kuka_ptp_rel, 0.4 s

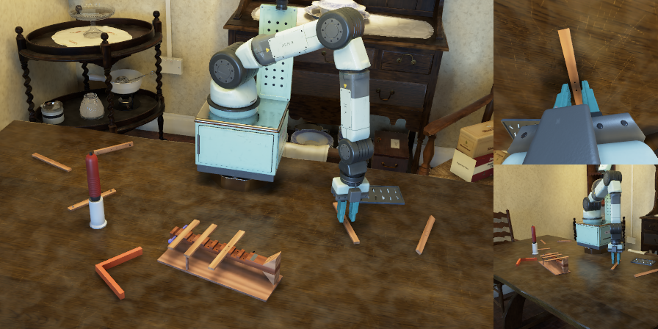R joints -71 55 -7 113 26 13 18, 181 354 30, 0 0 -100, 39 -92 0, 24. Camera 1684 339 1072, -84 -16 -51, -21 98 4

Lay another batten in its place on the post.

PTP_REL {A1 0.43, A2 1.45, A3 0.54, A4 -0.72, A5 0.10, A6 -0.84, A7 -0.15}
